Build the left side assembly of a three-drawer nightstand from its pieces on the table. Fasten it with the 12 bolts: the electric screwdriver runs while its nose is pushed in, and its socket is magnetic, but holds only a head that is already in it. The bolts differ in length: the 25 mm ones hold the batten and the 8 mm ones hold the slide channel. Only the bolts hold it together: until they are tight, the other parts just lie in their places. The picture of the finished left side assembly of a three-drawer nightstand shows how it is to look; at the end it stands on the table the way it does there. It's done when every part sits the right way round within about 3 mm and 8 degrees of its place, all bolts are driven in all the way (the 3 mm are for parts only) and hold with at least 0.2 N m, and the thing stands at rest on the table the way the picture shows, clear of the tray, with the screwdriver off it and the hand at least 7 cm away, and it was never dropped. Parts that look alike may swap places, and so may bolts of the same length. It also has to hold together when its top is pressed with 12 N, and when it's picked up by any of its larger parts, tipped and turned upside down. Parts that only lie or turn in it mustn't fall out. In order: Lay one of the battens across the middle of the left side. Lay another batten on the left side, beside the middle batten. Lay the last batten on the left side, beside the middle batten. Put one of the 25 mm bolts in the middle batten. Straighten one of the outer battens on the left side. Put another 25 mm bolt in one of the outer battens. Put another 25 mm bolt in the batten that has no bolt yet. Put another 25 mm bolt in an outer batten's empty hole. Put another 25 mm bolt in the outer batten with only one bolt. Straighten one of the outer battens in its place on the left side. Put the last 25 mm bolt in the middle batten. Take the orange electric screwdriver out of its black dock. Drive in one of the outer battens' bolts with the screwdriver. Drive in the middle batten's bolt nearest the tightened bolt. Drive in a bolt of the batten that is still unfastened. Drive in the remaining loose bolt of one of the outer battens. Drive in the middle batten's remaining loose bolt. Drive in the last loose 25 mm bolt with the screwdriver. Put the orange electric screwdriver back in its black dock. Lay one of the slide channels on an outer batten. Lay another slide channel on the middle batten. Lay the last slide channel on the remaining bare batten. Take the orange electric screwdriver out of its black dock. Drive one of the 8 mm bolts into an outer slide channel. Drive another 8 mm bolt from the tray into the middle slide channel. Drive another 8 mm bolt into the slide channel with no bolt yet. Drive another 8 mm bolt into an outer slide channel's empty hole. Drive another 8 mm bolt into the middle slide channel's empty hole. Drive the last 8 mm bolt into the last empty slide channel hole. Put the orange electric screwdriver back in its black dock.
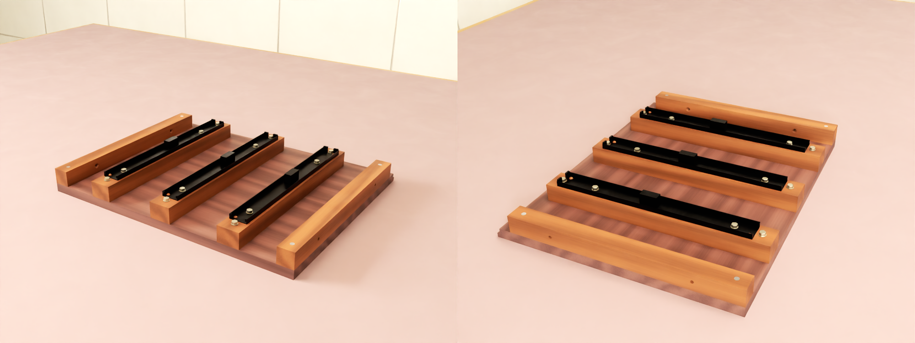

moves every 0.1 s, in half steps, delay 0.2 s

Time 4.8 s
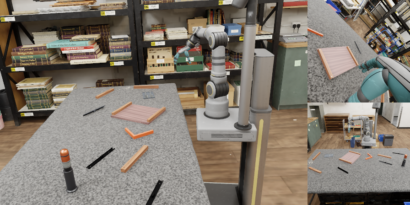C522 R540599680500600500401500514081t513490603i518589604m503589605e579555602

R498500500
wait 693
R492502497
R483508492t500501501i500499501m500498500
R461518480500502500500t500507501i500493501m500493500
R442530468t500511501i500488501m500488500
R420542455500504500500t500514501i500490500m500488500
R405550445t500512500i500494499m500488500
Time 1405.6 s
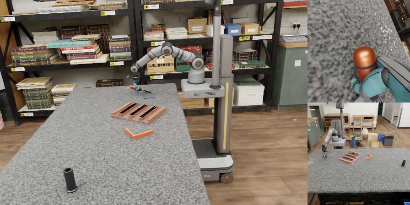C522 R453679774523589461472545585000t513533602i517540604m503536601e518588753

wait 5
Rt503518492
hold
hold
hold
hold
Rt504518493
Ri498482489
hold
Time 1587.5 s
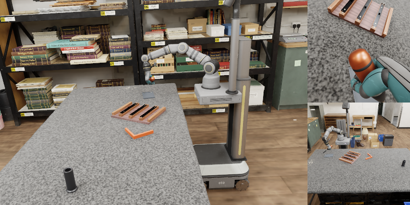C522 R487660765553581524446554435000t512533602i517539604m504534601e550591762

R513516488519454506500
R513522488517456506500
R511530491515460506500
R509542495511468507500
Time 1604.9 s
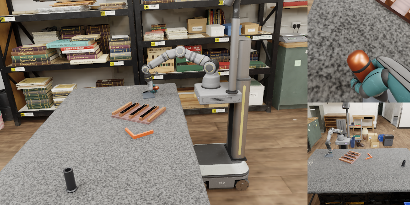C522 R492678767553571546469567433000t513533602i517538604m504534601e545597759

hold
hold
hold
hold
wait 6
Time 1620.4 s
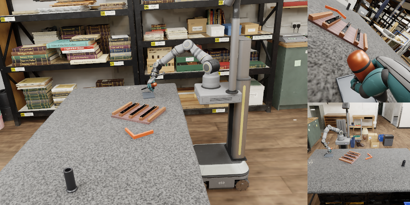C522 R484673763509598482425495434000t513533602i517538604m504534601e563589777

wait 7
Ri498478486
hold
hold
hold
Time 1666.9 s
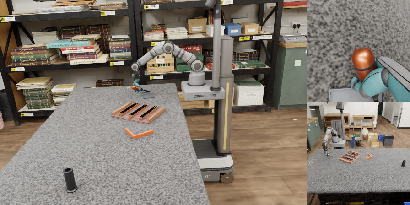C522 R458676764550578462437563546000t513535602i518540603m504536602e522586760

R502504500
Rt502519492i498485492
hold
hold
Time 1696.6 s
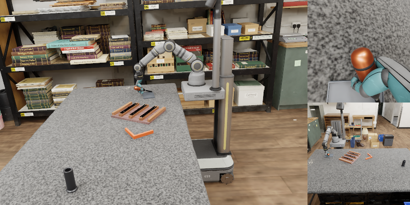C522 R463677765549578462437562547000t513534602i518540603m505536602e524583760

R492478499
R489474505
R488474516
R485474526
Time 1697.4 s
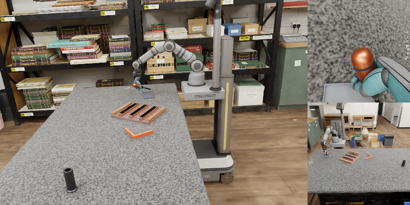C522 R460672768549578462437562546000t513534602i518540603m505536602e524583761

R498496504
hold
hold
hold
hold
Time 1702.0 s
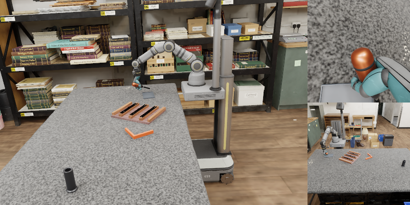C522 R459671770549578462437562546000t513534602i518540603m505536602e523584762

hold
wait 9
R500496500
R500488500
R502478498
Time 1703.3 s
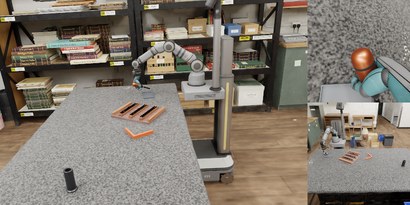C522 R459671770549578462437562546000t513534602i518540603m505536602e523584762

R503466488498496504500
R503458473497490506500
R507458453493484511500
R509462437490480515500
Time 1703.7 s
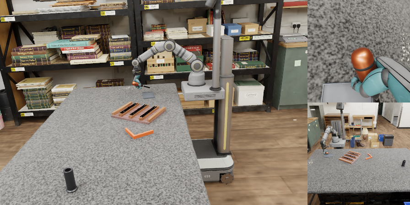C522 R459668769549579462436562546000t513534602i518540603m505536602e524582762

R511468424488478518500
R513472420486476520500
R512476416484474520500
R512478416484474518500
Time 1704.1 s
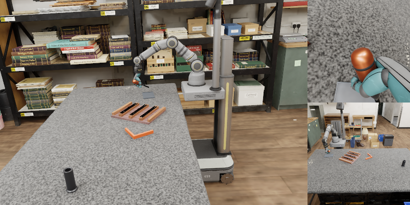C522 R460662759546581463427558535000t513534602i518540603m505536602e529577760

R512478414482474518500
R512476414482476518500
R510476414482476518500
R510476416482476516500
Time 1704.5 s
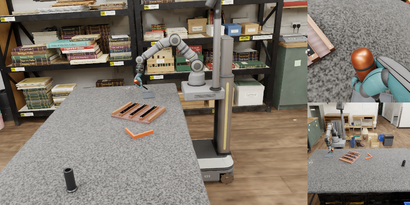C522 R462659745543582462417553519000t513534602i518540603m505536602e534572759

R513478418480476514500
R513478418480476514500
R513478418479478512500t498518492
R510480416479478512500
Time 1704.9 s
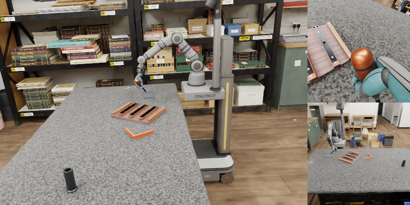C522 R464656732541581459411546503000t513534602i518540603m505536602e537570759

R510480416477478511500
R511480418477478511500
R511480418477478511500
R509482418477478509500
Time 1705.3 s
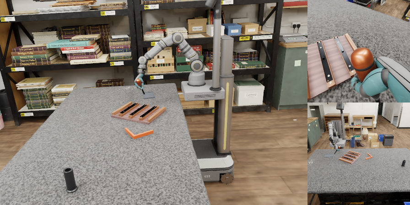C522 R465653718541579455409540487000t513534602i518540603m505536602e538569759

R509482418477478509500
R509482418475478507500
R511482418475480507500
R511484418474480505500
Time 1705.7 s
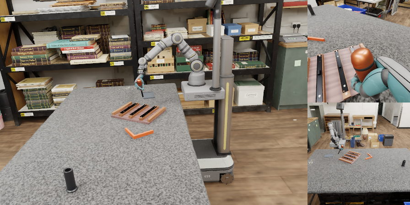C522 R467650705543575451410533471000t513534602i518540603m505536602e536570759

R509486418476480503500
R508486416476480503500
R510484416476480501500
R510484414474480501500
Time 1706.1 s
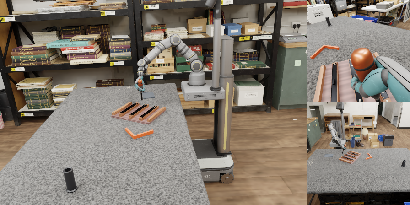C522 R469648692547570446413526457000t513534602i518540603m505536602e532574759

R510486416476480499500
R510486416476480499500
R511486418475482497500
R511486418475482497500
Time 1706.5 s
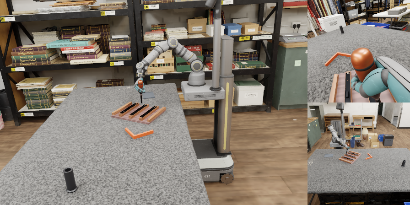C522 R470646678554562443419520445000t513534602i518540603m505536602e527579758

R511486418475482495500
R511488418477482495500
R509488422479484494500
R508488431481486494500
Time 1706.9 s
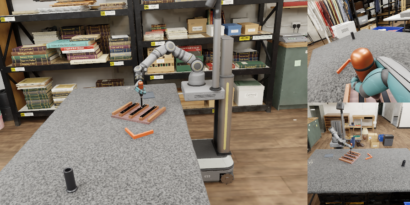C522 R472644664561553441426513435000t513534602i518540603m505536602e521586754

R504490449485490494500
R502492466
R500494482496496498500
R501494492498498500500
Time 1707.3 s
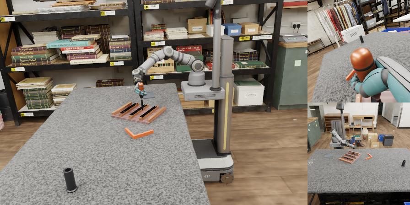C522 R473643654568545442431509428000t513534602i518540603m505536602e517595748

hold
hold
hold
hold
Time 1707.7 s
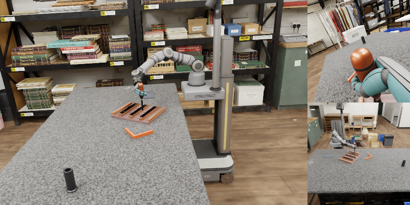C522 R473642652568544442432509427000t513534602i518540603m505536602e516597746

hold
hold
hold
hold
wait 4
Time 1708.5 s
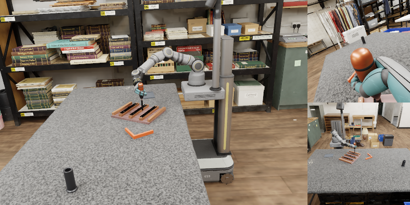C522 R473642652568544442432509427000t513534602i518540603m505536602e516597746

hold
hold
hold
hold
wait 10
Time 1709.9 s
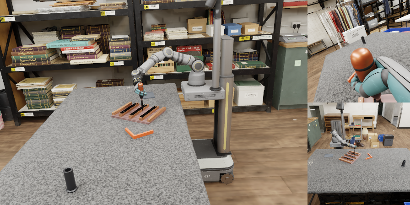C522 R473642652568544442432509427000t513534602i518540603m505536602e516597746

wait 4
R502498502
R504500498
R505502491
R510506483498500500500
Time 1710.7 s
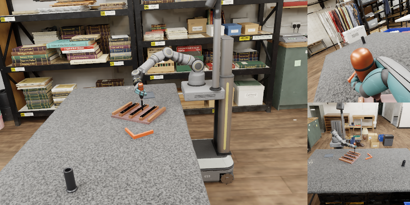C522 R474642652568544442432509427000t513534602i518540603m505536602e516597746

R514510478
R514512480
R510512485
R505510493
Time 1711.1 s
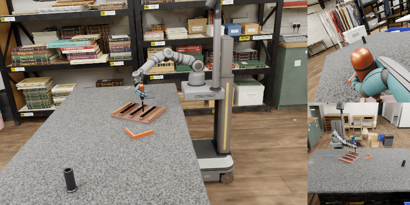C522 R475644649568543441432508427000t513534602i518540603m505536602e516597745

hold
R500502502
hold
R500498502500500500500
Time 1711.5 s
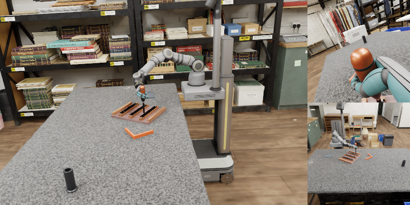C522 R476646647568543441432508427000t513534602i518540603m505536602e516599744

R500498502
hold
hold
hold
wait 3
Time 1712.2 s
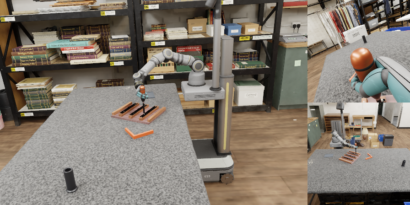C522 R476646647569543441432508427000t513534602i518540603m505536602e516599744

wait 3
R500498502
hold
R502500500
R502502498
R502502498
R500502498
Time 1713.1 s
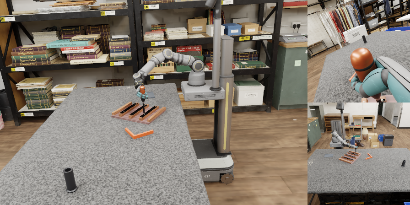C522 R476646647569543441432508427000t513534602i518540603m505536602e516599744

R500502500
R500502500
R500502500
R498502500
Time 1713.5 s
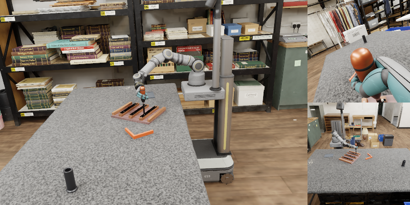C522 R476647647569543441432508427000t513534602i518540603m505536602e516600744

R496502498
R496502498
R496502498
R498502498
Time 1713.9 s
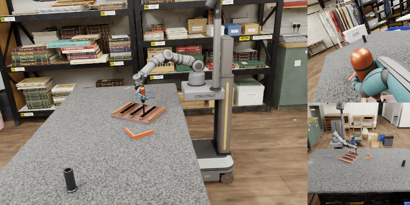C522 R476648646569543441432508427000t513534602i518540603m505536602e515600743

R498502500
R498502500
R500498502
Ri498486492
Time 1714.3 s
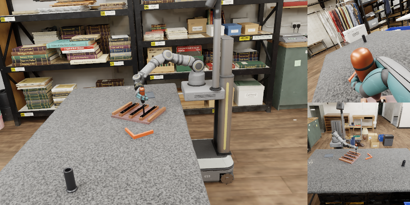C522 R475648646569543441432508427000t513534602i518540603m505536602e515601742

hold
hold
Rt498519491i498487493
hold
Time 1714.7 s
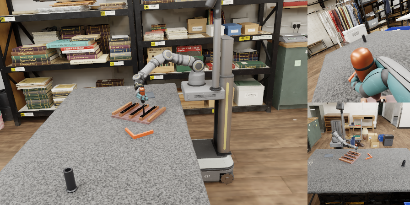C522 R475648646568543441432508427000t513534602i518540603m505536602e515601742

hold
hold
R500498504i498486493
R502500504
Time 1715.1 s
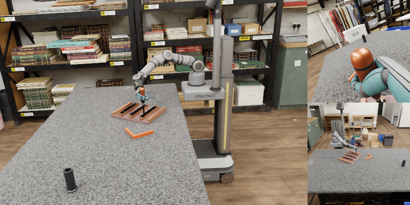C522 R475648646568543441432508427000t513534602i518540603m505536602e515601743

R505500507
R507500507
R507500509i498485492
R507500509
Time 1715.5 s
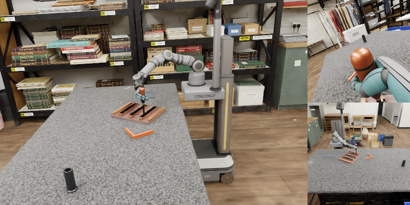C522 R476648646568543441432508427000t513534602i518540604m505536602e515601743

R505500509
R505498507
R500496504t498518492
R498496500
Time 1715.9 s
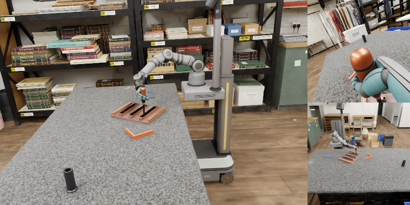C522 R477648647568543441432508427000t513534602i518540603m505536602e515600744

R496496496
R494496497
hold
R496498500
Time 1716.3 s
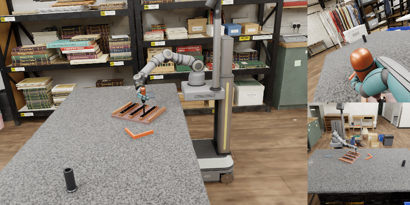C522 R477648647569543441432508427000t513534602i518540603m505536602e515600744

hold
hold
hold
hold
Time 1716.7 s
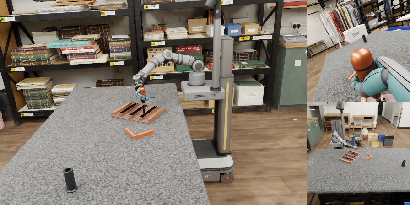C522 R476648647569543441432508427000t513534602i518540603m505536602e515601744

hold
hold
R500502502
R500506502
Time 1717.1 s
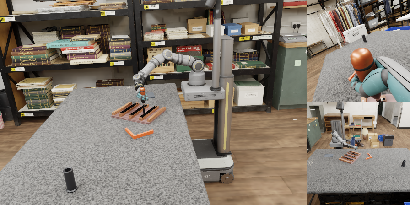C522 R476648647569543441432508427000t513534602i518540603m505536602e515601744

R500508502
R502508502
hold
R502506502
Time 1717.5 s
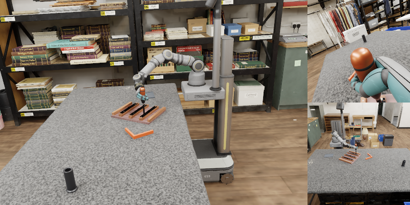C522 R476649647568543441432508427000t513534602i518540603m505536602e515601744

hold
R500506502
hold
hold
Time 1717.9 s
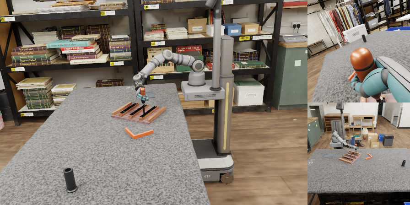C522 R476649647568544441432508427000t513534602i518540603m505536602e515601744

R500506500
hold
hold
R500506502
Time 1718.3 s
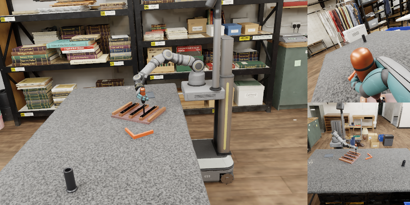C522 R476649647568544441432508427000t513534602i518540603m505536602e515601744

hold
hold
R500506502
hold
